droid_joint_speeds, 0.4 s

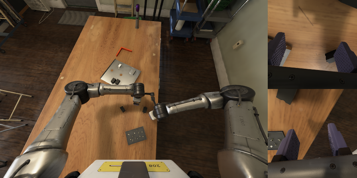R joints 69 40 -118 131 48 -73 78, 277 -153 97, -1 -1 -100, 41 -91 0, 56. L joints 62 13 -97 97 61 -82 -12, 402 -28 98, 0 0 -100, -98 18 1, 94. Torso joints 415. Base. Head 0 69. Camera 215 0 778, 36 0 -93, 0 -100 0

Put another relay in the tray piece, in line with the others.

[0.00, 0.00, 0.00, 0.00, 0.00, 0.00, 0.00, 0.40, 0.00, 0.00, 0.00, 0.00, 0.00, 0.00, 0.00, 0.00, 0.000, -0.145, 0.019, -0.254, 0.00, 0.00]
